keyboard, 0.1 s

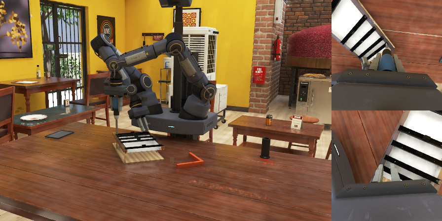R -104 445 1660, 37 87 -33, -66 0 -75, 20. L -248 328 1618, 1 100 0, -91 1 42, 34. Base. Camera 535, 0 20 98, 100 -2 0

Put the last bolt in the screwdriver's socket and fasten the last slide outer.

L> d1 s1 x10
